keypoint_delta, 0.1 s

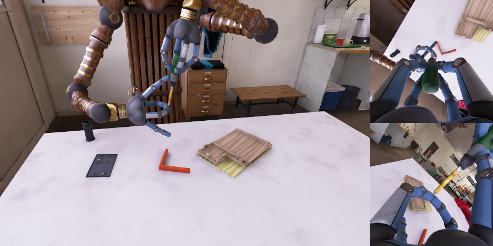R -62 405 873, 98 0 19, 19 -1 -98, 0, tips 0 -7 162, 133 0 168, 0 7 162, -133 0 168. L -31 230 880, -24 97 -5, 95 24 22, 29, tips 0 25 178, 25 1 178, 1 -24 178, -24 0 178. Base. Camera 629, 1 48 88, 100 -1 0

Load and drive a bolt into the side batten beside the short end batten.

R500498500t500501499i499500500m500499499r501500500 L500500501484496500517503496t504472482i459501471m500539472r530499482 B500500500
